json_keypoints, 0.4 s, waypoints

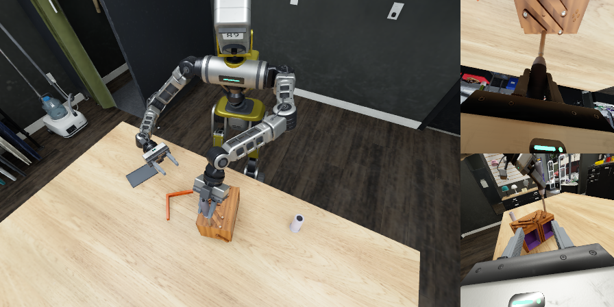R 510 -176 223, 50 86 -9, 87 -50 0, 56. L 682 50 269, 54 -13 -83, 23 97 0, 29. Base. Camera 969 240 1000, -60 -18 -78, -25 97 -3
{"right": {"points": [450.0, -279.7, 233.6, 477.1, -157.3, 223.2, 542.6, -195.2, 223.2]}, "left": {"points": [617.6, 65.2, 369.4, 687.8, 74.0, 269.4, 676.5, 25.9, 269.4]}, "base": [0.0, 0.0, 0.000]}

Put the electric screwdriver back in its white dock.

{"right": {"points": [449.9, -279.9, 233.8, 476.9, -157.4, 223.4, 542.4, -195.2, 223.4]}, "left": {"points": [617.3, 65.5, 371.3, 686.7, 69.4, 271.5, 677.6, 30.9, 271.6]}}
